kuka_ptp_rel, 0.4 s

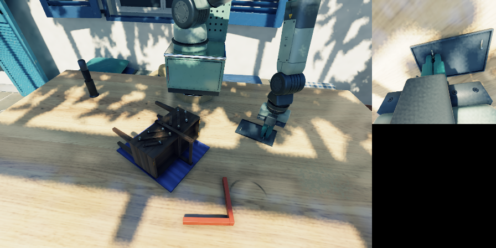R joints -58 58 -9 109 32 15 48, 280 310 15, 0 0 -100, -43 -90 0, 6. Camera 816 61 502, -74 -9 -66, -14 99 1

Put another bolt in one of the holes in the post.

PTP_REL {A1 -0.42, A2 -1.18, A3 -0.54, A4 0.55, A5 -0.18, A6 0.75, A7 0.22}
GRIP(0.2)
